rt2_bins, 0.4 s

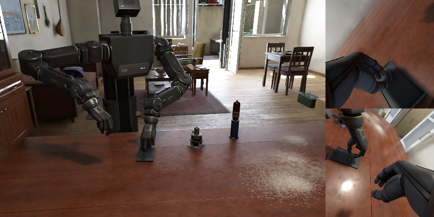R 443 -322 152, 0 0 -100, 88 48 0, 16, tips 12 26 105, 20 53 106, 5 54 106, -8 34 55, -18 33 50. L 495 -156 41, -3 3 -100, -67 74 4, 12, tips 12 -27 105, 20 -51 106, 5 -52 105, -8 -34 55, -18 -33 50. Base. Camera 1358 -646 582, -78 53 -33, 56 83 -1

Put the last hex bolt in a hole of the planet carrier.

0 128 128 128 128 128 128 206 128 128 128 128 128 128 128 128 128 128 128 128 128 128 128 123 124 116 127 127 125 219 128 128 128 128 128 128 128 128 128 128 128 128 128 128 128 128 128 128
